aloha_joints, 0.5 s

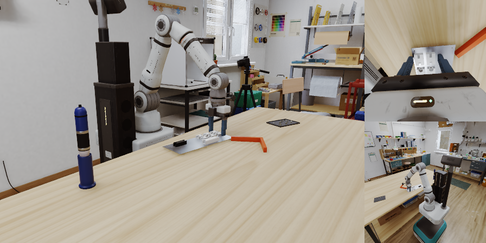R joints 89 17 119 0 44 -79, 65 -440 784, 0 0 -100, -19 -98 0, 64. Torso joints 306. Base. Camera -979 -1077 1147, 75 61 -25, 63 -78 0
[1.560, 0.300, 2.072, 0.000, 0.770, -1.375, 0.58, 0.306, 0.000, 0.000, 0.000]

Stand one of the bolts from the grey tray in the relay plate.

[1.525, 0.268, 2.038, -0.015, 0.823, -1.371, 0.53, 0.306, 0.000, 0.000, 0.000]
